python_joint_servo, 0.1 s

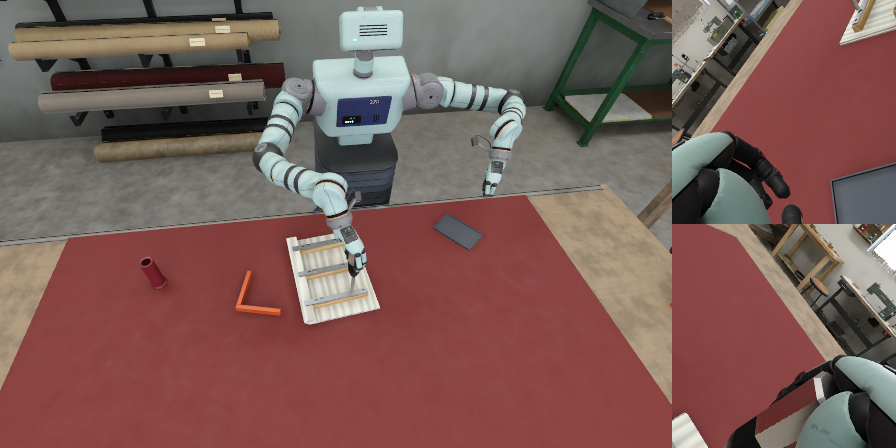R joints 87 41 -47 67 88 -81 43, 706 -126 204, 1 5 -100, 94 34 2, 25, tips 5 20 103, 19 58 105, 3 57 105. L joints 20 83 3 122 100 -78 41, 472 341 171, 0 0 -100, -94 34 0, 2, tips 15 -29 91, 15 -51 91, 6 -36 63. Torso joints 177. Base. Camera 1252 -260 981, -66 10 -75, 14 99 1
right.servo_j([1.510, 0.722, -0.829, 1.163, 1.530, -1.412, 0.759])
right.gripper.move(0.025)
right.move_thumb(0.005, 0.020, 0.103)
right.move_index(0.019, 0.058, 0.105)
right.move_middle(0.003, 0.057, 0.105)
left.servo_j([0.342, 1.454, 0.046, 2.125, 1.739, -1.363, 0.716])
left.gripper.move(0.002)
left.move_thumb(0.015, -0.029, 0.091)
left.move_index(0.015, -0.051, 0.091)
left.move_middle(0.006, -0.036, 0.063)
torso.move(0.177)
base.move(0.000, 0.000, 0.000)

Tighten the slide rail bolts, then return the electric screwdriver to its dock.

right.servo_j([1.507, 0.721, -0.830, 1.166, 1.528, -1.411, 0.762])
right.gripper.move(0.010)
right.move_thumb(0.011, 0.043, 0.096)
right.move_index(0.018, 0.042, 0.101)
right.move_middle(0.003, 0.050, 0.103)
left.servo_j([0.340, 1.454, 0.047, 2.126, 1.739, -1.363, 0.717])
left.move_index(0.015, -0.051, 0.092)
